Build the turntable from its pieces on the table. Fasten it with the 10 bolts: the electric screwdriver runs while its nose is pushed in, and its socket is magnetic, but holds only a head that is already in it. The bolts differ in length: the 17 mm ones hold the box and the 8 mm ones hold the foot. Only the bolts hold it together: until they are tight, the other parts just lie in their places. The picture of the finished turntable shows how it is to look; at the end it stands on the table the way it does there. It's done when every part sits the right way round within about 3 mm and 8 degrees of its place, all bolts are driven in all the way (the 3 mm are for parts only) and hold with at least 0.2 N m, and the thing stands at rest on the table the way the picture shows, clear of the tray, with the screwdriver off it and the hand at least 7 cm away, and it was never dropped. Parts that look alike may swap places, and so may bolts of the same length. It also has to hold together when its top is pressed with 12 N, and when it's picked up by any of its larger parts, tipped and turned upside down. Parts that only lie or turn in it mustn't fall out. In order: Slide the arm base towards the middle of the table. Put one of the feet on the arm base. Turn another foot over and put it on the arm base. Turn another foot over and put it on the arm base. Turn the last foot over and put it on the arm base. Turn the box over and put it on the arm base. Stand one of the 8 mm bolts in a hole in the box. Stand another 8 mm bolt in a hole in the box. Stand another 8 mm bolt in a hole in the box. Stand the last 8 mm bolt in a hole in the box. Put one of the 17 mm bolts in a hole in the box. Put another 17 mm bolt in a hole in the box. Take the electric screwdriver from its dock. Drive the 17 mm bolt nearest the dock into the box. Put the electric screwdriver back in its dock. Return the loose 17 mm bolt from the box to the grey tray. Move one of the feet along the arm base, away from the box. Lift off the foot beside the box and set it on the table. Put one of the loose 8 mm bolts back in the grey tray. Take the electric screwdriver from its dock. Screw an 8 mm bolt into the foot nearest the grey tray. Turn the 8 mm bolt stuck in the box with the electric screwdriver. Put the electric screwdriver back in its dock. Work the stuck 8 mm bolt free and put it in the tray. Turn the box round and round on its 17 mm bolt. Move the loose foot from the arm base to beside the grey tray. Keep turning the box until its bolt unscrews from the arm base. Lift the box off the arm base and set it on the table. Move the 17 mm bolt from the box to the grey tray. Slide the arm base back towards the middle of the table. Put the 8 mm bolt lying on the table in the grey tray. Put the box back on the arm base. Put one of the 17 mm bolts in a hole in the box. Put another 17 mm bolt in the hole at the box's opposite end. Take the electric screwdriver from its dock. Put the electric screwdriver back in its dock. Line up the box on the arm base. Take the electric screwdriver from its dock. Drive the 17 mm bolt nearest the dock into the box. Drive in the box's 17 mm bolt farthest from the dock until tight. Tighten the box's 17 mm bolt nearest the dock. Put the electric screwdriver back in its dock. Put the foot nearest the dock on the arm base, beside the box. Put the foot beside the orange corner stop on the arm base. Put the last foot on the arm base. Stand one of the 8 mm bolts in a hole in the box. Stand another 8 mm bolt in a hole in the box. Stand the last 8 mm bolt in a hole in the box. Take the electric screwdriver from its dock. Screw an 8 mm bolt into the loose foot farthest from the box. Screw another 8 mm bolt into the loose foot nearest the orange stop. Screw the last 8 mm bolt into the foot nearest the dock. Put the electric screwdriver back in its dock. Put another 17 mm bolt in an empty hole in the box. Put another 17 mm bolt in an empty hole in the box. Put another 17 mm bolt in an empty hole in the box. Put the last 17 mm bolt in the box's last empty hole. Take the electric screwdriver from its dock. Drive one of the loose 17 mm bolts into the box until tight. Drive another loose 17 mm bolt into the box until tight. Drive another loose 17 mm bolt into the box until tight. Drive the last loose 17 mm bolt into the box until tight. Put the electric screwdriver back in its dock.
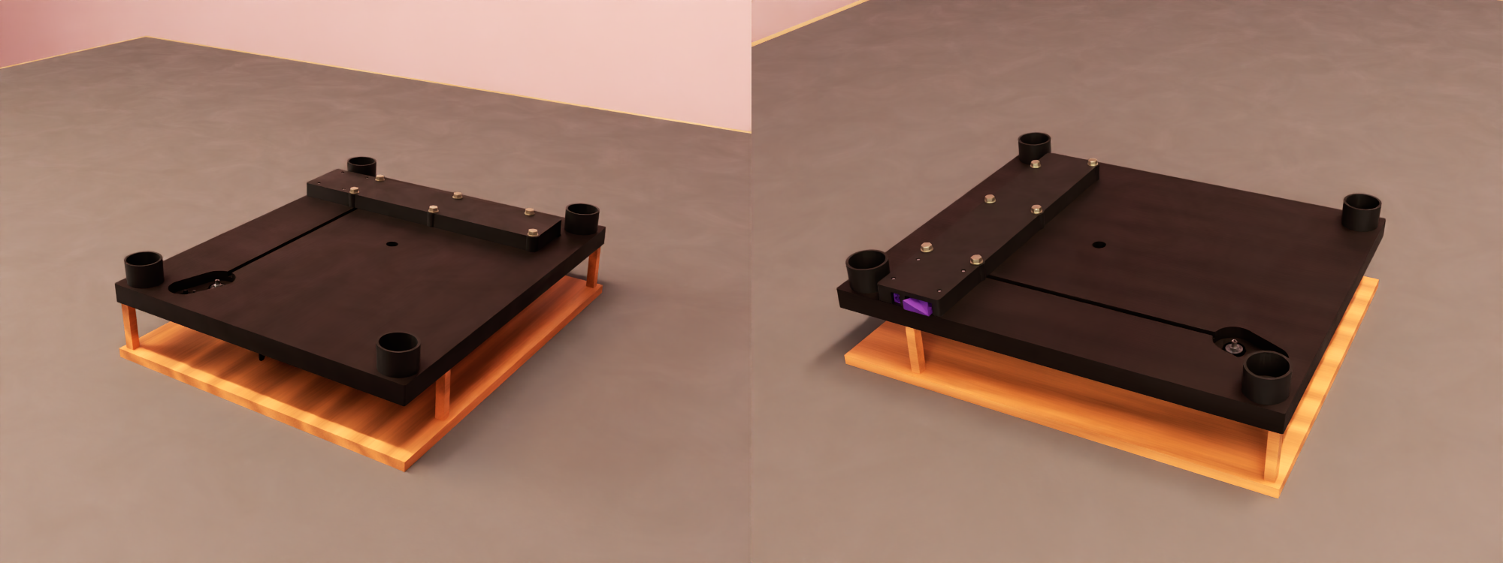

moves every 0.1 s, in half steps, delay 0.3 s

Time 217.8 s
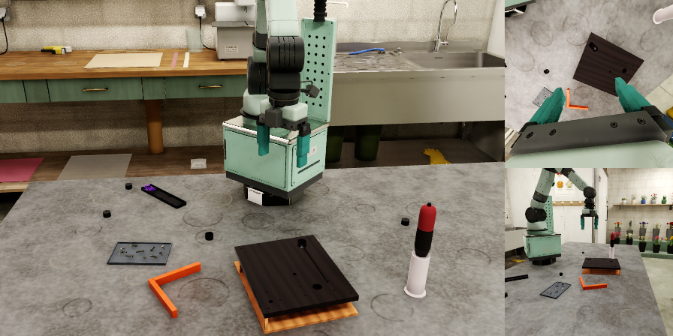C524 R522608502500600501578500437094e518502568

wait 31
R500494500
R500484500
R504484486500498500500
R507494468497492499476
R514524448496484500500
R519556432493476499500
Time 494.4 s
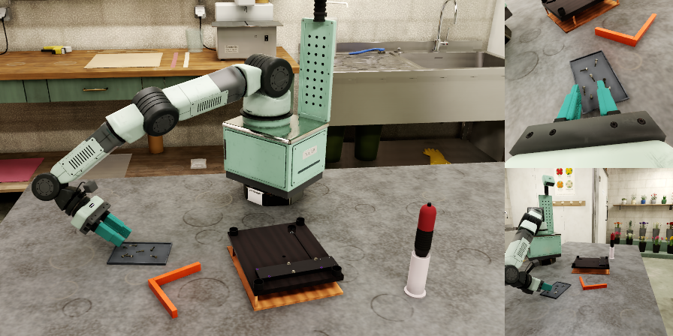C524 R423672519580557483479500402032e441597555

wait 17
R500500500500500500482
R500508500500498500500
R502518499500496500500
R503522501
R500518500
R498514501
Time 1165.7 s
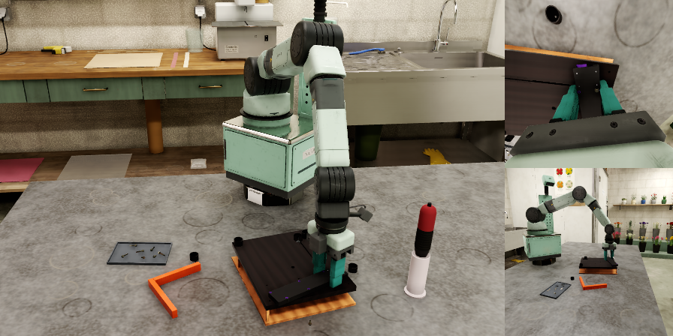C524 R547667471500600500561500421041e541549527

hold
hold
hold
hold
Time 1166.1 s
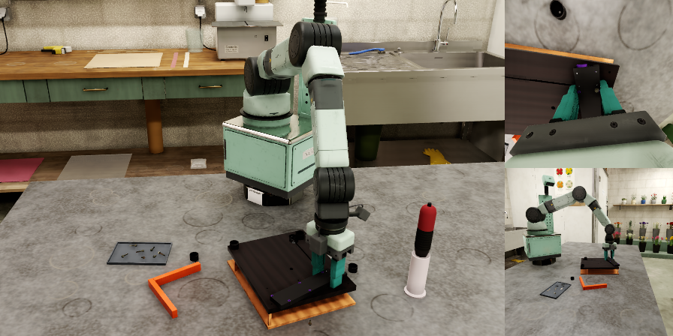C524 R547667471500600500566500425041e540549527

hold
hold
hold
hold
hold
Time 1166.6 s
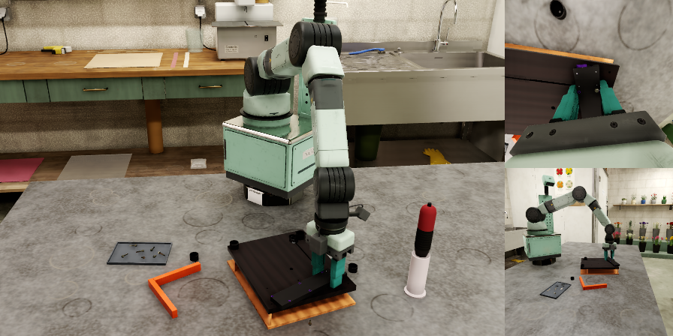C524 R547667471500600500566500425041e540549527

hold
hold
hold
hold
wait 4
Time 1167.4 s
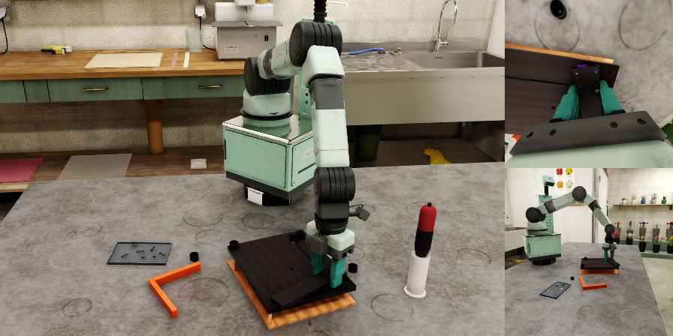C524 R547667471500600500566500425041e540549527

hold
hold
hold
R497512504501494502500
R497512504501490502500
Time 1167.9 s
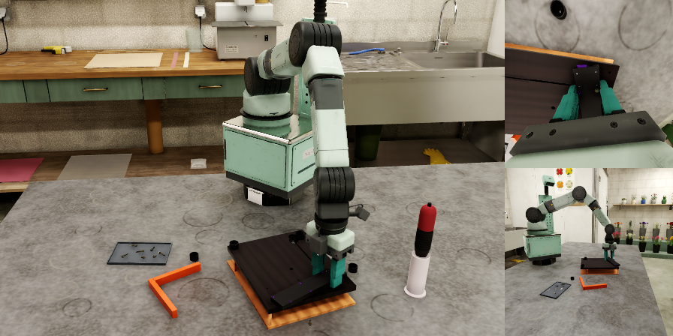C524 R547667471500600500566500425041e540549527

R497512502503486501500
R497512502503482501500
R497512502503480501500
R497512502502478499500
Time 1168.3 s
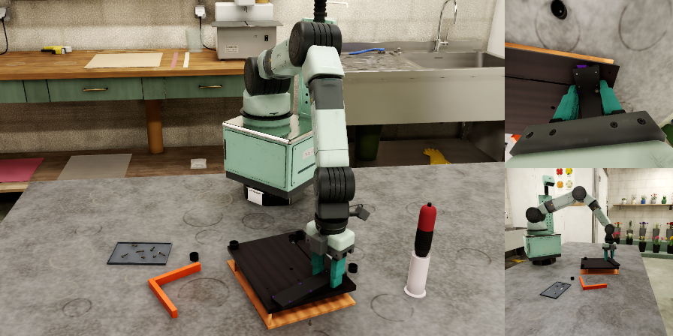C524 R547667471500600500567500426041e540549527

R496512500501476502500
R498512501501478502500
R499512503501484502500
R499512503503484501500
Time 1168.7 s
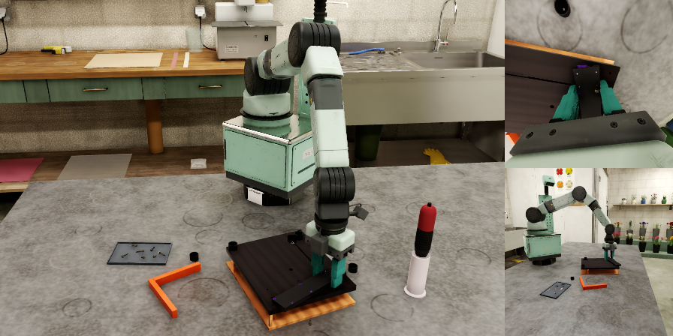C524 R546667471500600500574500432041e539549526

R499512503503482501500
hold
hold
hold
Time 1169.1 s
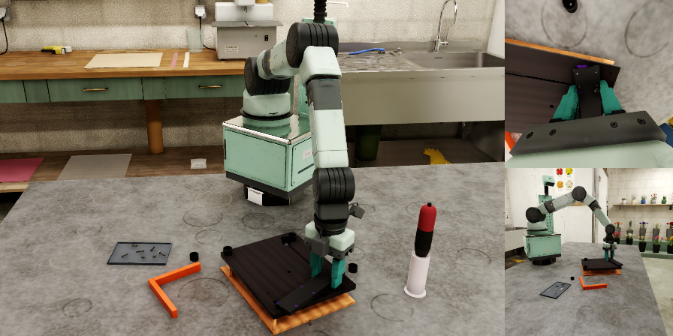C524 R546667470500600500578500438041e538550526

hold
hold
hold
hold
hold
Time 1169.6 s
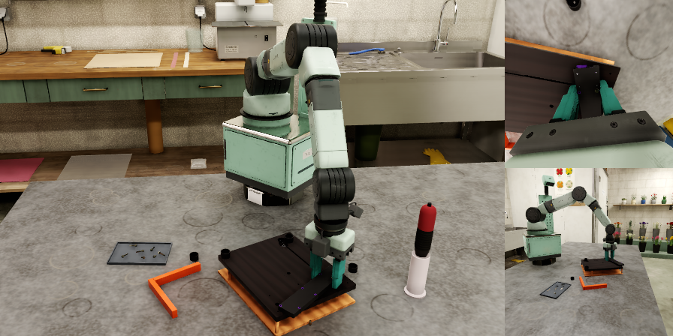C524 R546667470500600500581500441041e538550526

hold
hold
hold
hold
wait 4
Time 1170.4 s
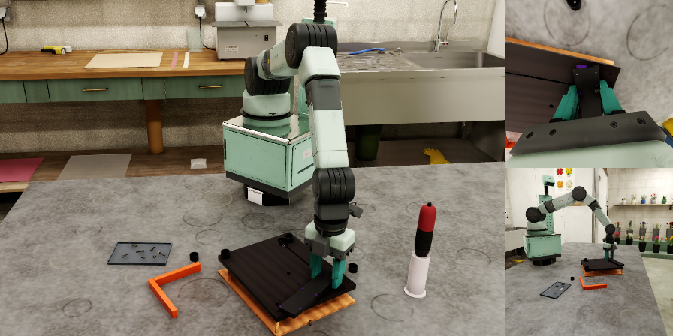C524 R546667470500600500581500441041e538550526

hold
hold
hold
hold
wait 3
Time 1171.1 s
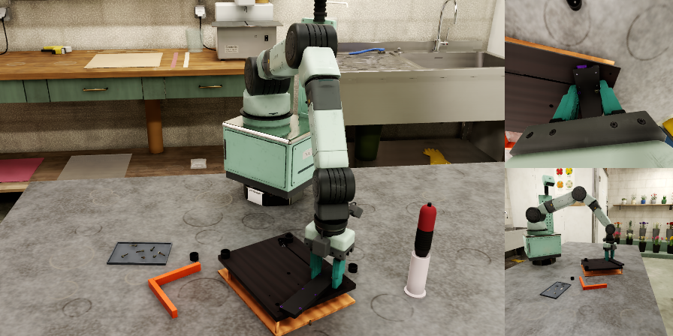C524 R546667470500600500581500442041e538550526

hold
hold
hold
hold
hold
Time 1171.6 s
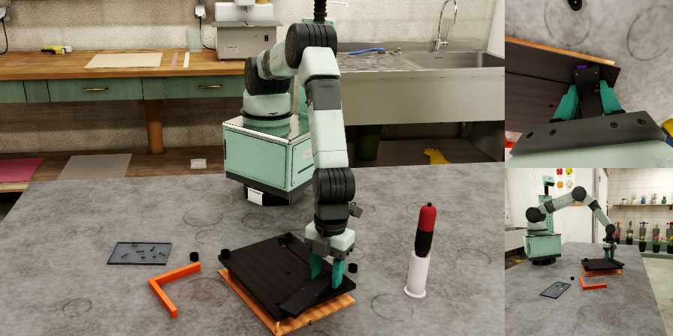C524 R546667470500600500582500442041e538550526

hold
hold
hold
hold
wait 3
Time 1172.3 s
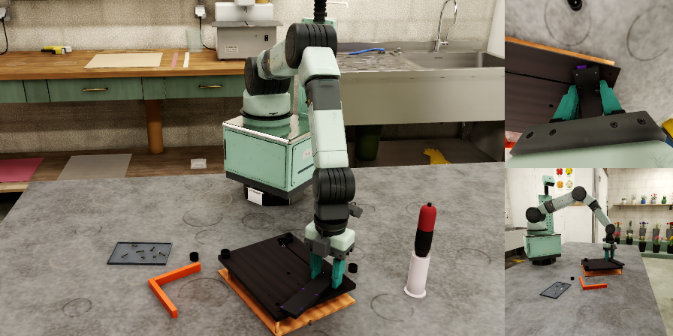C524 R546667470500600500581500442041e538550526

hold
hold
hold
hold
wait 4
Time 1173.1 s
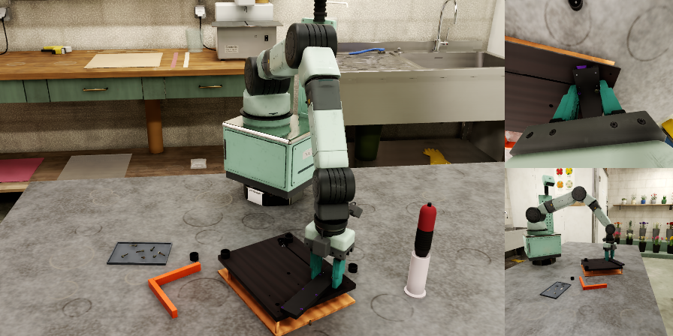C524 R546667470500600500582500442041e538550526

hold
hold
hold
hold
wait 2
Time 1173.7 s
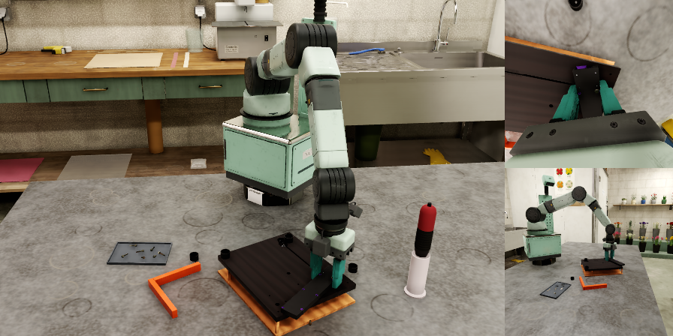C524 R546667470500600500582500443041e538550526

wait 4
R498512505
hold
hold
hold
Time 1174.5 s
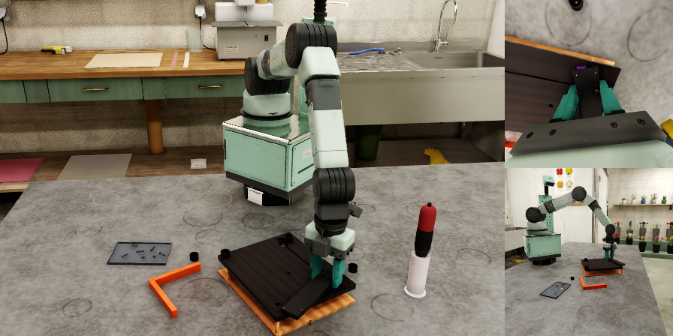C524 R546667470500600500582500443041e538550526

hold
hold
hold
hold
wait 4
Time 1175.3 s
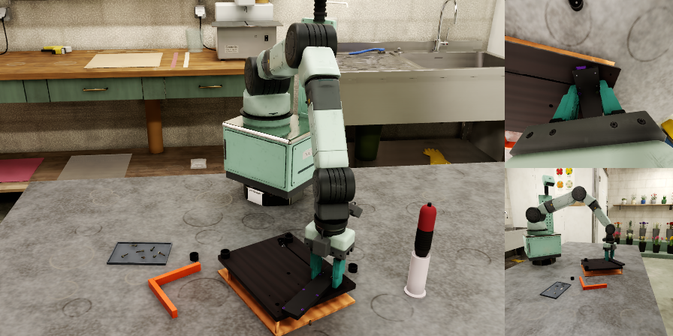C524 R546667470500600500582500443041e538550526

hold
hold
hold
hold
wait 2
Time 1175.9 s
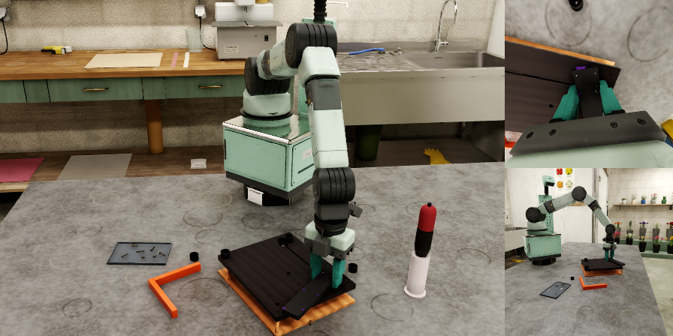C524 R546667470500600500582500443041e538550526

hold
hold
hold
hold
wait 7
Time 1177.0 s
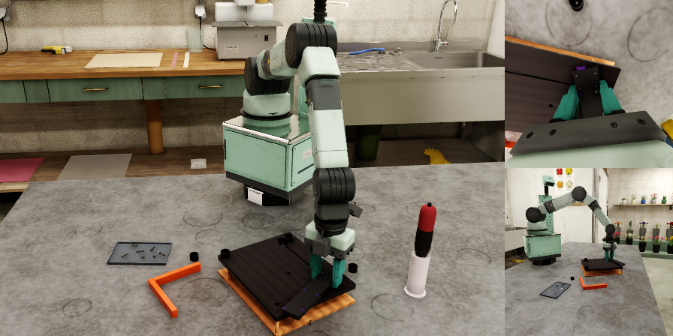C524 R546667470500600500582500443041e538550526

hold
hold
hold
hold
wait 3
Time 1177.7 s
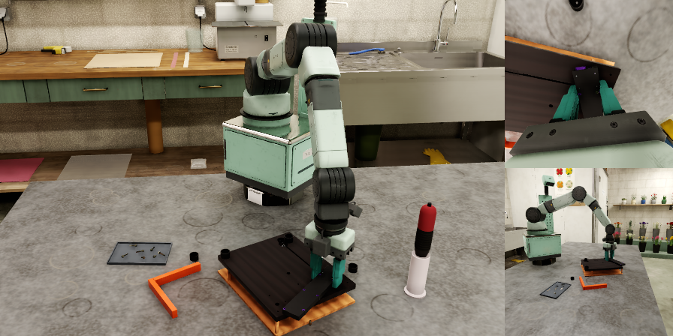C524 R546667470500600500582500443041e538549526

hold
hold
hold
hold
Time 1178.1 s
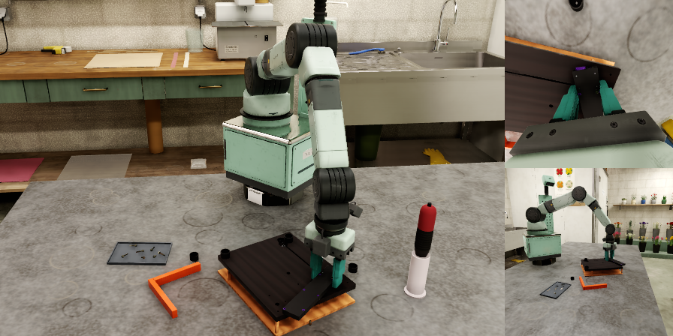C524 R546667470500600500582500443041e538550526

hold
hold
hold
hold
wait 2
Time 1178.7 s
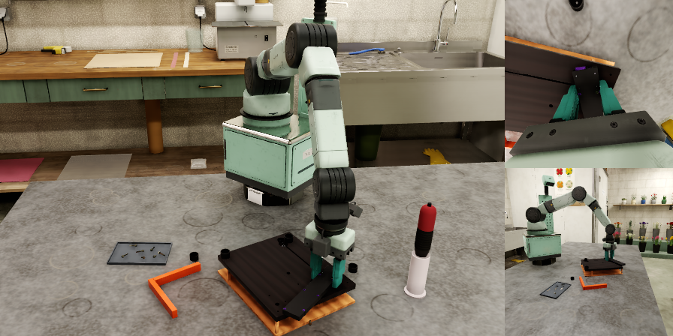C524 R546667470500600500582500443041e538550526

hold
hold
hold
hold
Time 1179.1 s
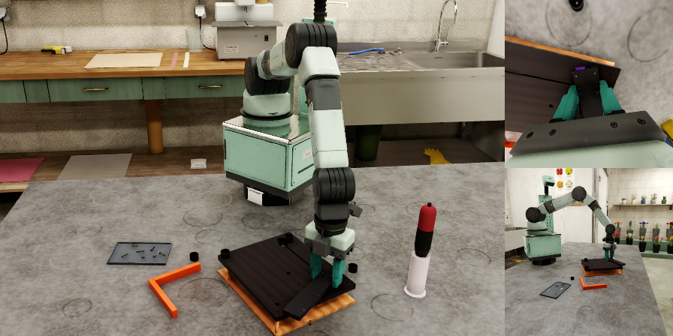C524 R546667470500600500582500443041e538550526

hold
hold
hold
hold
hold
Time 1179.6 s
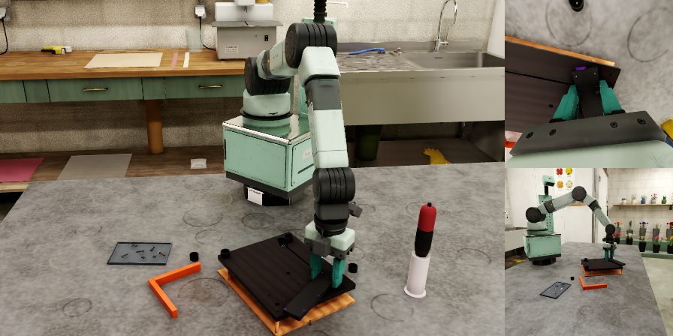C524 R546667470500600500582500443041e538550526

hold
hold
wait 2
R497510504
R497508504
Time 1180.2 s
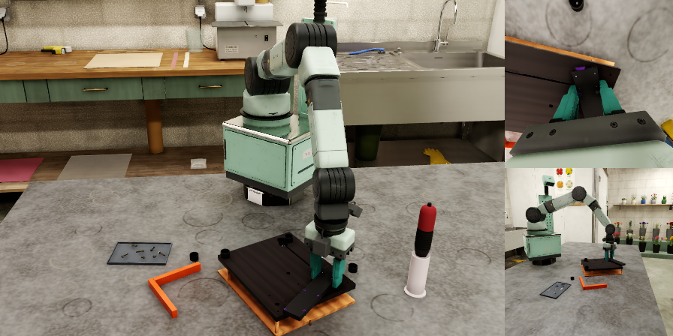C524 R546667470500600500582500443041e538550526

R497506504
R497504504
R497502504
hold
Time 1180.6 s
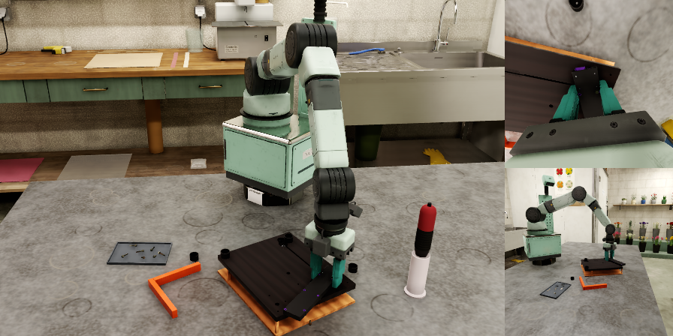C524 R546667470500600500582500443041e537549526

hold
R499500503
hold
hold
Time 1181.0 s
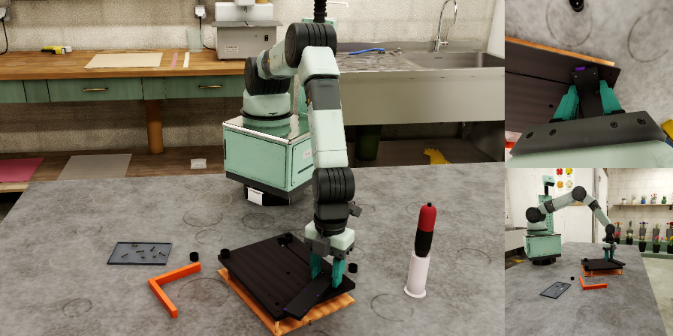C524 R546667471501600500582500443041e537549526

hold
hold
hold
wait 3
R500500500501506502500
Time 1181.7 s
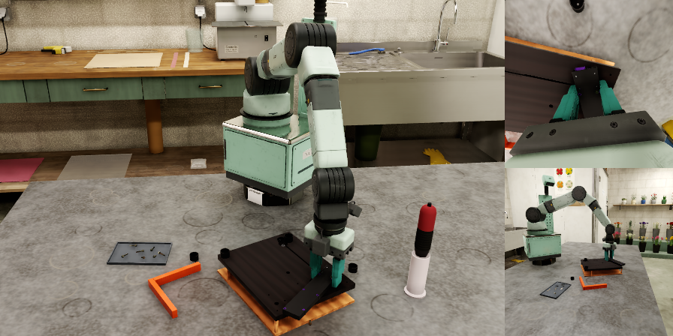C524 R546667471500600501582500443041e537549526

R501500502500512500500
R501500502501516502500
R501500502501518502500
R501500502501518502500
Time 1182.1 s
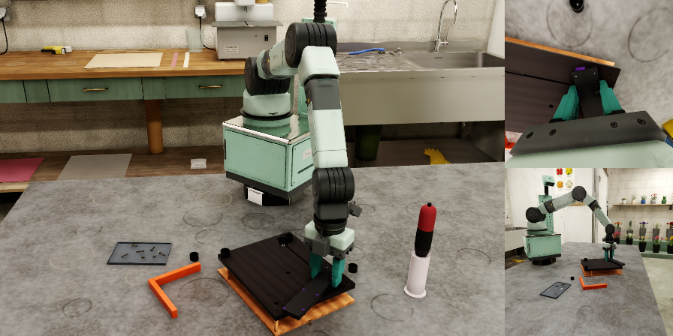C524 R546667471501600501581500441041e538549526

R501500502501518502500
R501500502500518500500
R503500501501520502500
R503500501501520502500
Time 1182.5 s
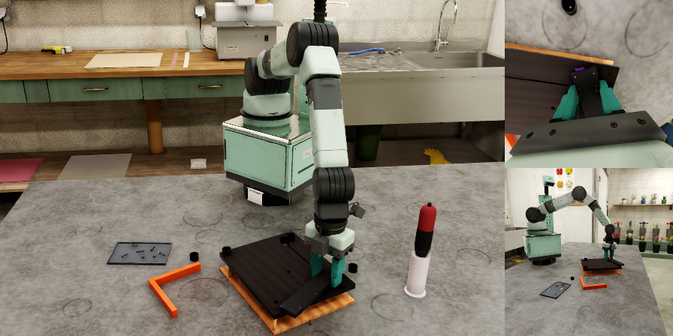C524 R546667471500600501574500433041e539549527

R503500501501518502500
R501500502
hold
hold
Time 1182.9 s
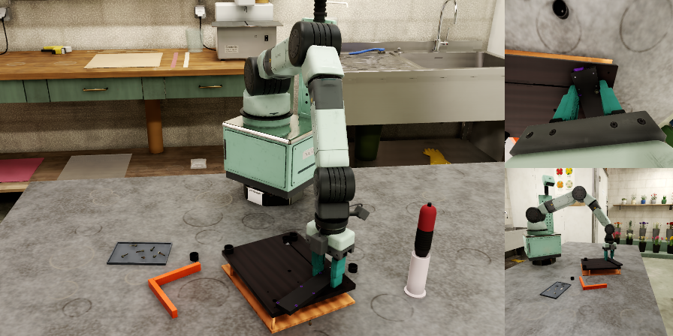C524 R547667471500600501566500424041e540549527

hold
hold
hold
hold
hold
